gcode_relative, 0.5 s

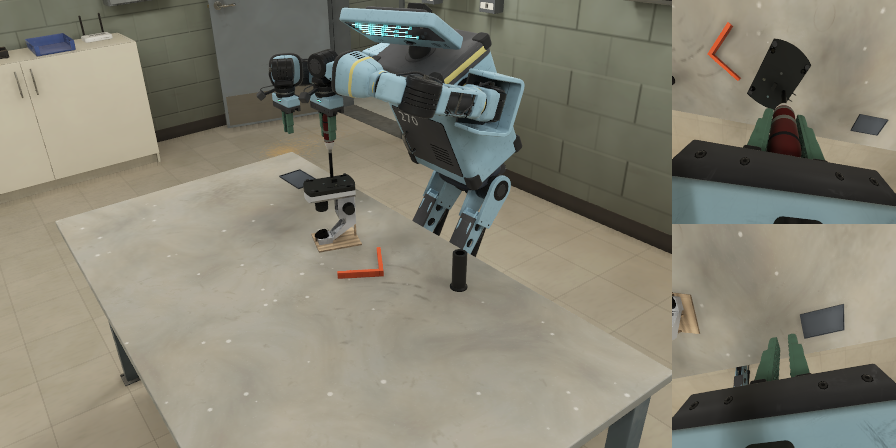R 442 -298 261, 1 0 -100, 1 -100 0, 14. L 483 38 346, 0 0 -100, 0 -100 0, 31. Base. Camera 1371 1522 983, -45 -75 -48, -84 54 -6

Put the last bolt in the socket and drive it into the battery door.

T2 G91 G1 X-0.2 Y0.0 Z-5.5 A-0.1 B0.3 C0.0 S21.2
